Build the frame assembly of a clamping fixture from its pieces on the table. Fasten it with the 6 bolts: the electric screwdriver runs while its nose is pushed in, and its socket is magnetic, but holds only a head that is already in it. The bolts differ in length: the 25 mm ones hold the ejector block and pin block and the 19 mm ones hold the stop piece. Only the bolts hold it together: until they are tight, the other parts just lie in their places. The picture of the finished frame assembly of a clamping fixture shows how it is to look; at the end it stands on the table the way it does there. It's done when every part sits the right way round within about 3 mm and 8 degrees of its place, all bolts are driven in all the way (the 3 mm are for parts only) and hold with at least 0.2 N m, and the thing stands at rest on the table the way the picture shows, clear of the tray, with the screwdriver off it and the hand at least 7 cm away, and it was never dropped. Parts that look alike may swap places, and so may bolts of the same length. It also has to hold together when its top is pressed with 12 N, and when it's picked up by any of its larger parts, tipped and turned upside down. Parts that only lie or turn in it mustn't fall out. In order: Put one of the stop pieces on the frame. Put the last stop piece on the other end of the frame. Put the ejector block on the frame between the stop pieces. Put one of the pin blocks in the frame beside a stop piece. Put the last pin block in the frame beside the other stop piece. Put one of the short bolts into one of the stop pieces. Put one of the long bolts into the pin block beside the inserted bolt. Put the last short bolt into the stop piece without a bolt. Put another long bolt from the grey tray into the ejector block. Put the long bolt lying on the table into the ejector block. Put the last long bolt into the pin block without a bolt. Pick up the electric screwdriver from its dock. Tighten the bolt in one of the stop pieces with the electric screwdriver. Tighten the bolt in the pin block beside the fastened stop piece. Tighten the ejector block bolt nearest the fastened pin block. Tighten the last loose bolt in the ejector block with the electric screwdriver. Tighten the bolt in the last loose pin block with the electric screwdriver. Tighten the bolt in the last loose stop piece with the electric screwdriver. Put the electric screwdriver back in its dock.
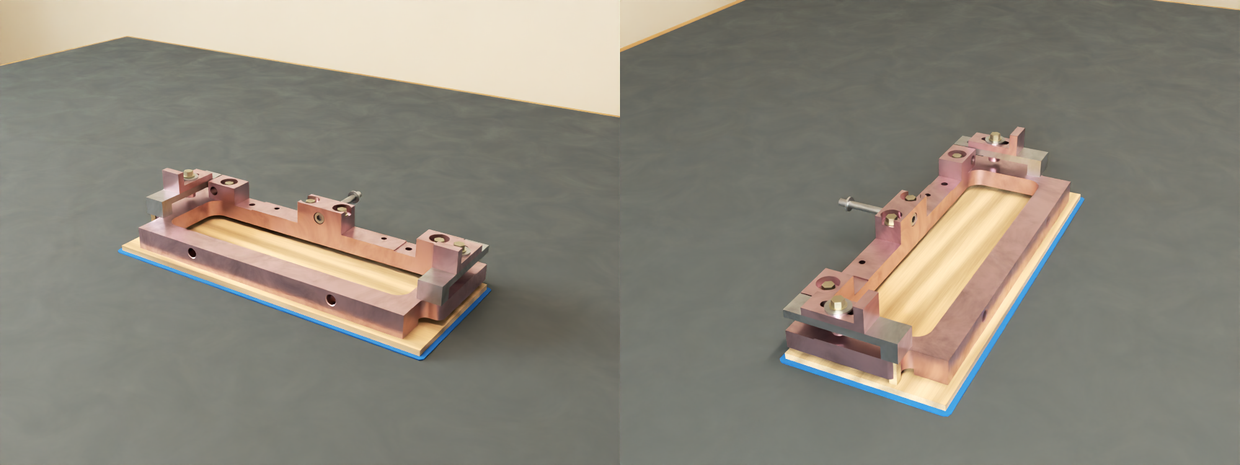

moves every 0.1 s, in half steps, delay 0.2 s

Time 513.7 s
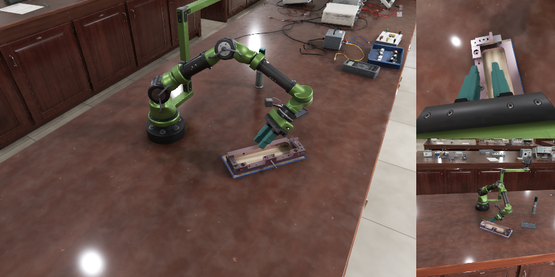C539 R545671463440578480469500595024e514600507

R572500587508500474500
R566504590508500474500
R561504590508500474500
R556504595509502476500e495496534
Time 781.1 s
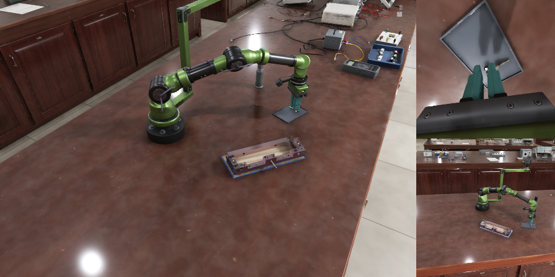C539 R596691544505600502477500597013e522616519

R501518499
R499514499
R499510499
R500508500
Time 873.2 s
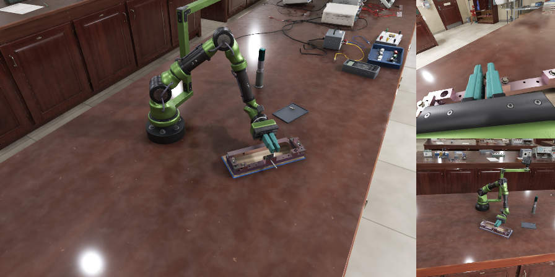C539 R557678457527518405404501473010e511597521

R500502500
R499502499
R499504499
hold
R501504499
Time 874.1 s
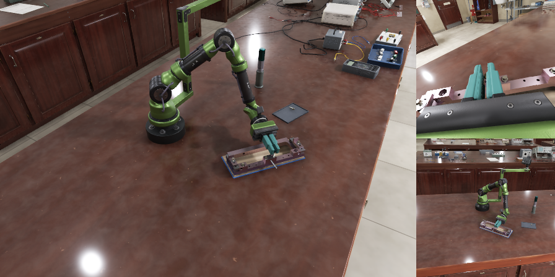C539 R557679457527518405404501473010e512597521

R500504497
R500504497
R501506499
R501506499
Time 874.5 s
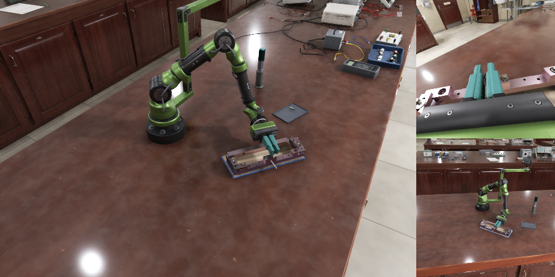C539 R557680457527518405404501473010e512598521

R501504499
R500504500
hold
hold
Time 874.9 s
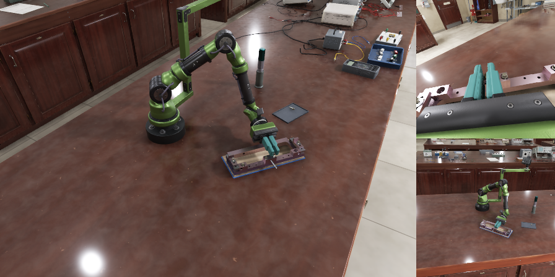C539 R557681457527518405404501473010e513599521

hold
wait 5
R500500500500500500514
R500500500500500500506
hold
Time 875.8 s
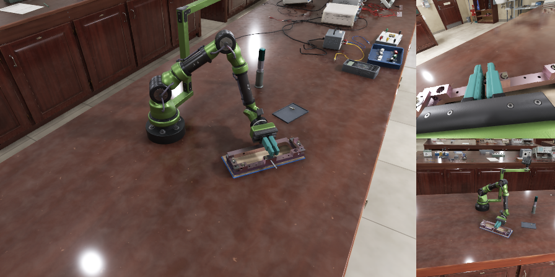C539 R557681457527518405404501473010e513599521

hold
hold
hold
hold
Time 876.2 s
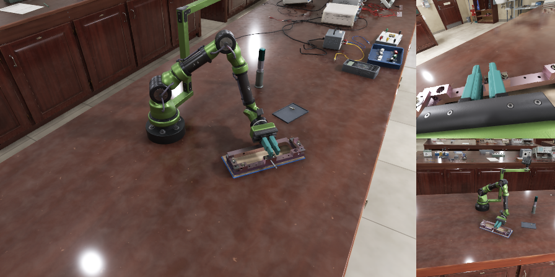C539 R557681457527518405404501473023e513599521

hold
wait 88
R500496500
R500486500e491488492
R504470504503500500507
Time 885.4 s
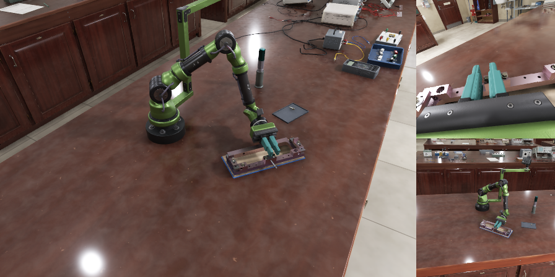C539 R557681457527518405404501473016e513599521

R515454517510500504500
R531452532519498509500
R548462545526498513500
R554478556532498516500
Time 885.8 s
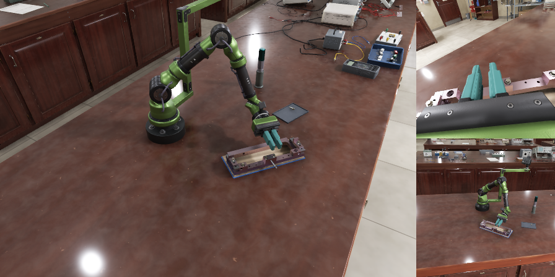C539 R560673460527526407404500472022e506590519

R557490565533496517500
R556496569533496517500
R553498572533496517500
R549500576534496516500
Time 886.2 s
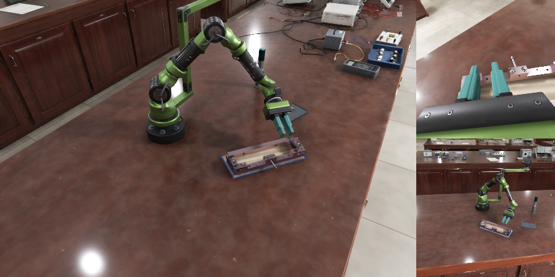C539 R572670474524550417405495470023e503587517

R543500577534494516500
R542500578534494516500
R542504581534494516500
R539508584534494516500
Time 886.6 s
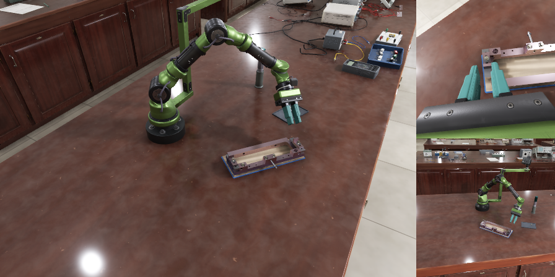C539 R581669488520570431407492465023e504588516

R538512588536492515500
R537516592534492513500
R534518592534492513500
R531520595534492513500
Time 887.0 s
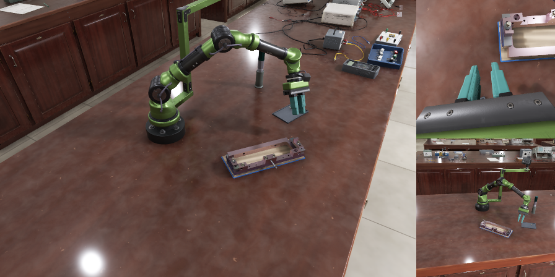C539 R590671507513587453409491458023e510595515

R528522595536492512500
R524528597536492512500
R520536598534492510500
R512542589530494509500
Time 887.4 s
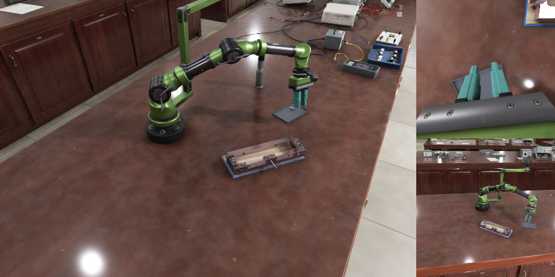C539 R596676528506597478413494451023e518607519

R506544569524496506500
R501540545516498504500
R499530524507498501500
R502518510
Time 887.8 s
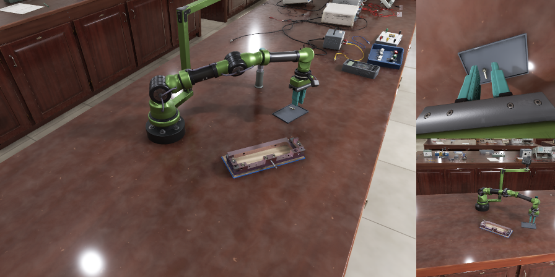C539 R598685545500600498415499447023e523623525

hold
R500502500
hold
hold
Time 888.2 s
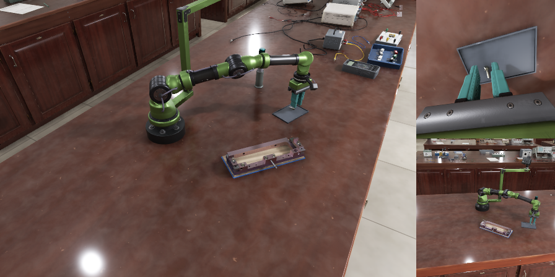C539 R598688547500600500415500447023e524626526

R500500500501500501500
hold
hold
hold
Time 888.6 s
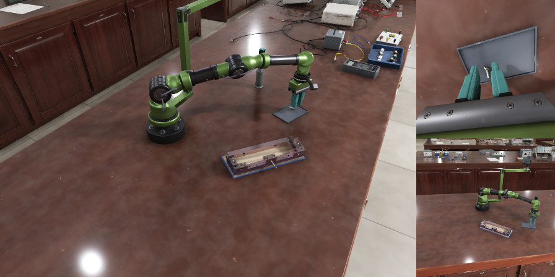C539 R598688547499600501415500447023e524627526

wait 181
R500500500500500500493
R500504500
R500508500
R499516501
R499520501
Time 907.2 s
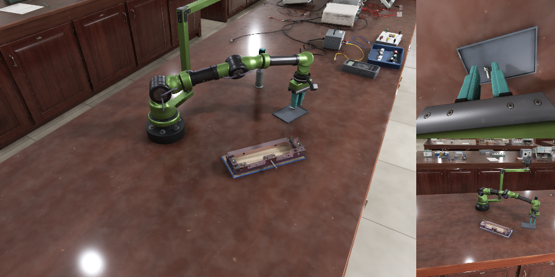C539 R598689547499600500415500447023e524627526

R500522500
R501520499
R501518499
R503514500
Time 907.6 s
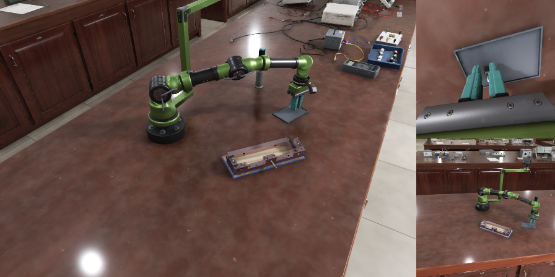C539 R598693547499600501415500447016e524628525

R501510501
R499508501
hold
hold
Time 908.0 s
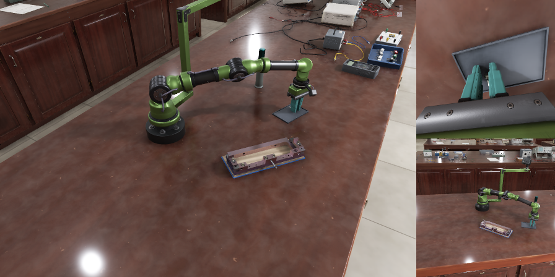C539 R598696548499600500415500447016e525630525

hold
R500500500500500500483
hold
hold
hold
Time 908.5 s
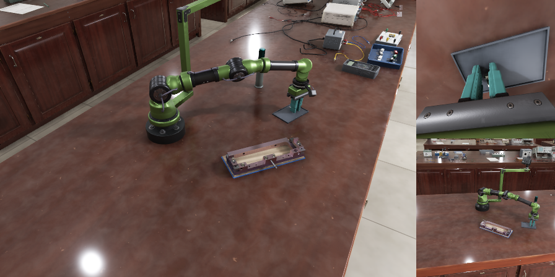C539 R598696548499600501415500447011e525630525

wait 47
R500496500
R500486500
R501470499501504499500
R501456493504510498500
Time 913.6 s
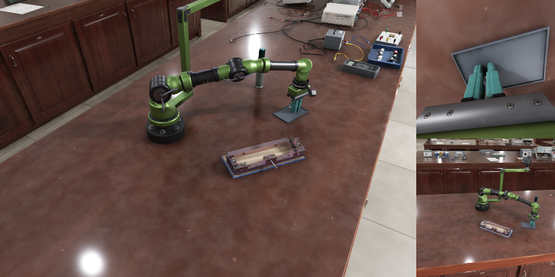C539 R598696548499600501415500447010e525630525

R501450484507520498500
R501452479510528498500
R502460474511534500500
R502470472513536498500e493468455
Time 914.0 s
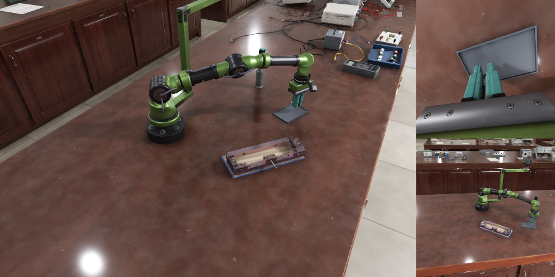C539 R598686545501600504410503456010e523621521

R502476472514536500500
R501478470514536500500
R499482472513536501500
R499482472514534502500
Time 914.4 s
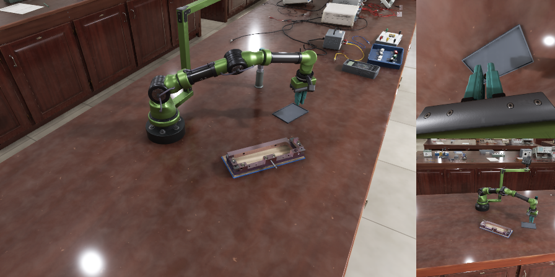C539 R599679539504599513402506482010e521614511

R498486473514534502500
R496486475514536502500
R498488476514536505500
R499486475516534507500
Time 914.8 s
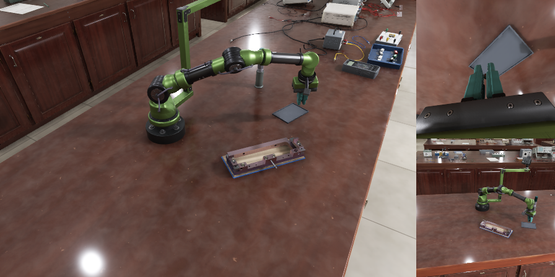C539 R598676534507597522401505509010e519609504

R498488476516534507500
R498490473516534507500
R498492473516534507500
R498492473517532508500
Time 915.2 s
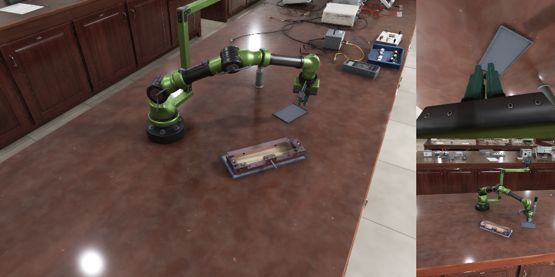C539 R598673528510595531406498535010e516607497

R498492473516532509500
R498492473516532509500
R496494475517532511500
R496494475517532511500
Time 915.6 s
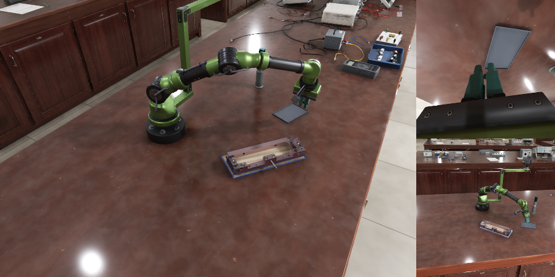C539 R598671522513591539418487556010e514605492

R496496475517532511500
R496496475517532514500
R496496475519530515500
R495496476519530515500
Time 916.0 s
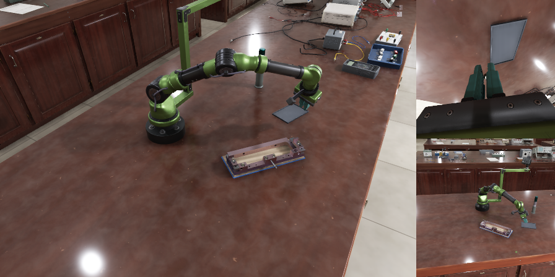C539 R597670517516587547436473572010e512605486

R494496475517530514500
R495494476517530514500
R496494475519530515500
R495496473519528518500
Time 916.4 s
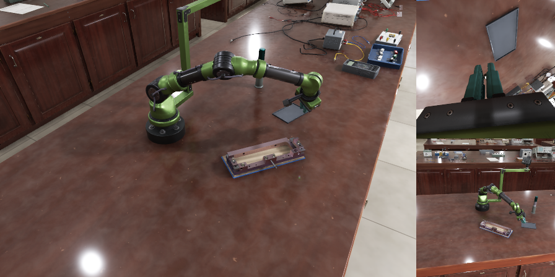C539 R596669511519581555457456579010e509605481

R495498473519526518500
R495496473519528518500
R494496475520528519500
R491498475520526519500
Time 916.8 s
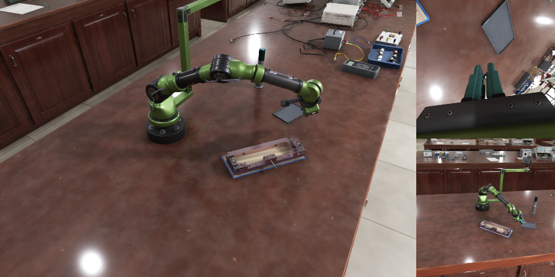C539 R595668506521576562481441578010e508606477

R492500476520524519500
R494500475520524519500
R494498475520524522500
R494498475520524522500
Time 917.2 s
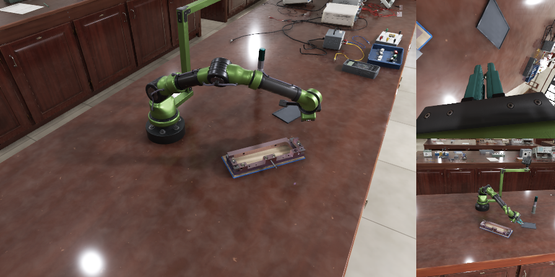C539 R594668501523570568502430571010e506607474

R494498478520524522500
R492500476520522522500
R491500475522522523500
R491500475522522523500
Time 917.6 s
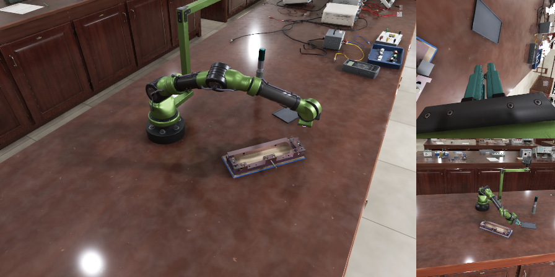C539 R593667496525563574527422557010e505609471

R492502476522520523500
R491502478522518523500
R491502478521518525500
R492500476522518526500
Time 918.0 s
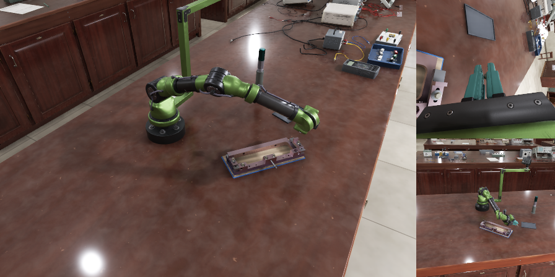C539 R591667490527554579548421538010e504612467

R492500476522518526500
R489502476522516526500
R488500478522516526500
R487500476522516526500
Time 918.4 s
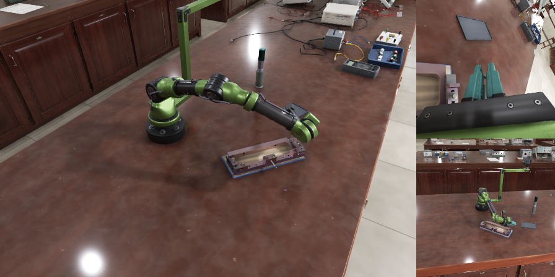C539 R589668484529545584569429515010e504617464

R488500475522514526500
R489502476523512528500
R491504478523512528500
R489504476523512528500
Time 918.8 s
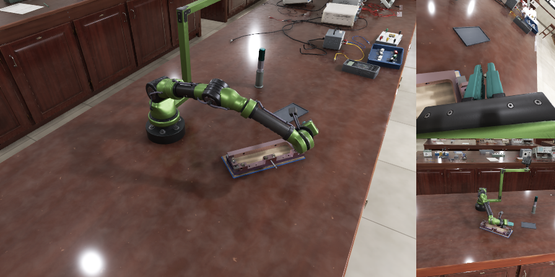C539 R586668479530537588582444496010e503621461

R488504478523512528500
R487504479522510529500
R487506482522510529500
R488508481522508529500
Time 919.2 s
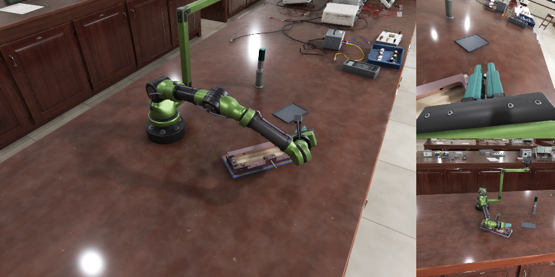C539 R584669475531528591590462481010e503625459

R490510482523508528500
R491512483522506526500
R491516483518504522500
R493522487512504517500
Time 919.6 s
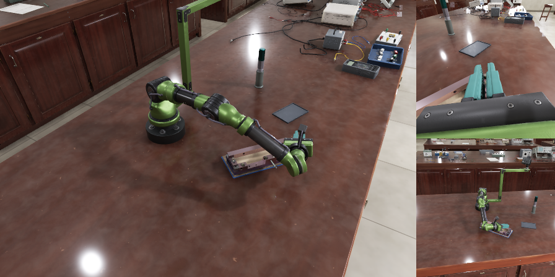C539 R581670470532519593595486471010e502630457

R497526492509502511500
R500524494
R501518499501500501500
R501508501
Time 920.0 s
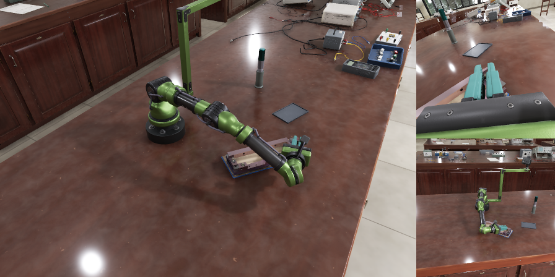C539 R580675467532514594595502468010e503638457

hold
R500500500
hold
hold
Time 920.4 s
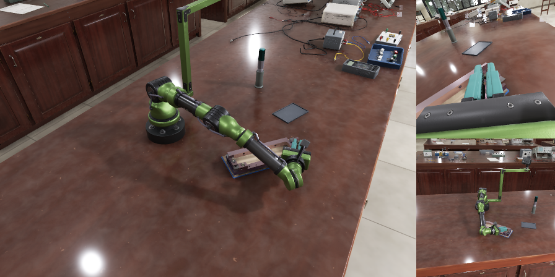C539 R580677467532513594595503468010e503640457

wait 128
R499502501
R499506501
R499506501
R500506500
R500504500
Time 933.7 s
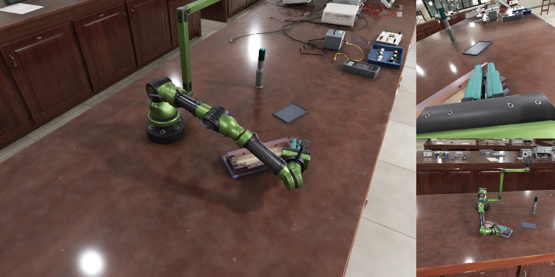C539 R580678467532513594595503468010e503640457

R500504500
R500504500
R500504500
hold
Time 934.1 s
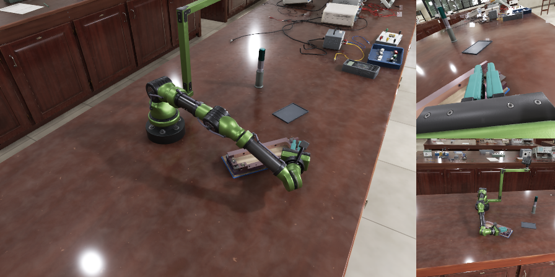C539 R580679467532513594595503467010e503641457

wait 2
R501502501
hold
R500504500
hold
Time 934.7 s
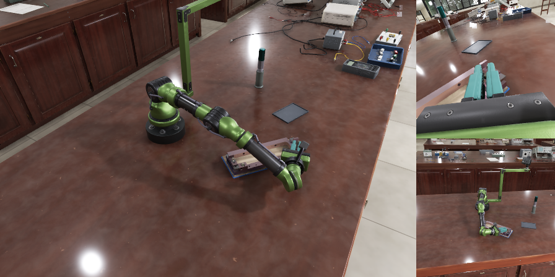C539 R580679468532513594595503468010e504642457

R499504499
hold
R500504500
R499504501
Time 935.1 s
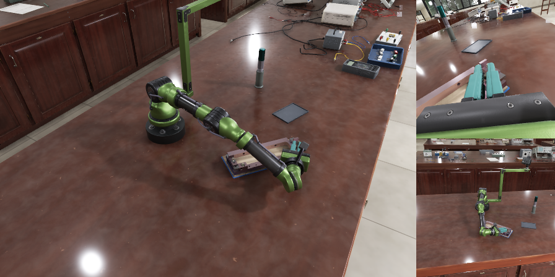C539 R580680468532513594595503468010e503642457

R499504501
R499504499
R500506500
R500506500
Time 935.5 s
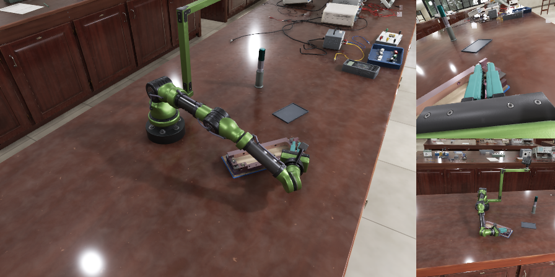C539 R579681468532513594595503467010e503643457

R500506500
R501504499
R501504499
hold
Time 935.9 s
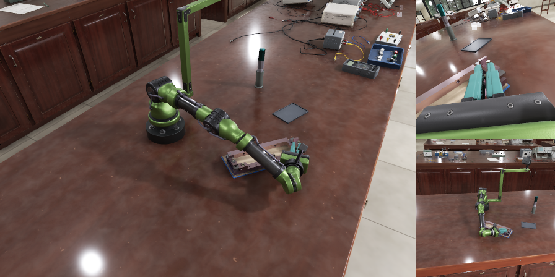C539 R579682468532513594595503467010e504644457

hold
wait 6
R500500500500500500515
R500500500500500500513
hold
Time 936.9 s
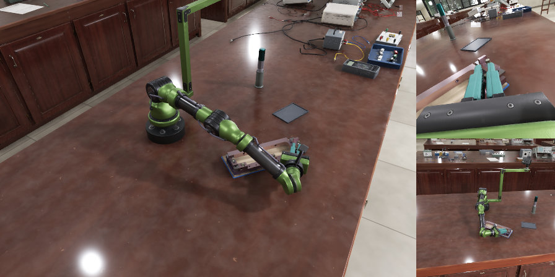C539 R580682467532513594595503468010e504645457

hold
hold
hold
hold
